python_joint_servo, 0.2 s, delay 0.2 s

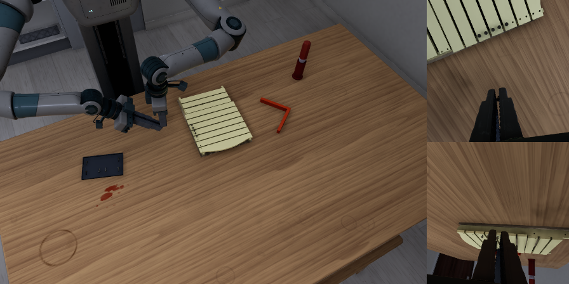R joints 65 42 -90 115 -121 31 8, 567 0 78, 27 74 -62, -94 34 0, 8. L joints 72 18 -78 98 -106 99 148, 575 19 100, 0 0 -100, 94 -34 -1, 6. Torso joints 687. Base. Camera 1363 -197 1133, -50 27 -82, 46 89 2
right.servo_j([1.127, 0.736, -1.573, 2.007, -2.115, 0.541, 0.144])
right.gripper.move(0.008)
left.servo_j([1.260, 0.308, -1.363, 1.718, -1.850, 1.720, 2.583])
left.gripper.move(0.006)
torso.move(0.687)
base.move(0.000, 0.000, 0.000)

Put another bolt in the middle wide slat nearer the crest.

right.servo_j([1.133, 0.758, -1.580, 2.016, -2.091, 0.533, 0.125])
right.gripper.move(0.009)
left.servo_j([1.263, 0.313, -1.361, 1.718, -1.847, 1.721, 2.577])
left.gripper.move(0.004)
